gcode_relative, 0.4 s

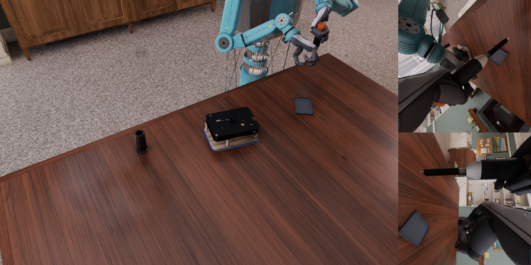R 474 -208 932, 54 -51 -67, 80 56 22, 6, tips 17 32 106, 18 62 108, 7 44 74. L 478 -98 1030, 95 -16 -27, 23 94 24, 0, tips 37 -65 102, 20 -34 73, 5 -34 72. Base. Camera 1125 -1255 1698, -56 41 -72, 59 81 0

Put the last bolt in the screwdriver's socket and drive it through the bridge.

T1 G91 G1 X7.2 Y-31.2 Z10.1 A12.4 B4.6 C-7.2 S5.7
T2 G91 G1 X-1.9 Y-1.7 Z0.2
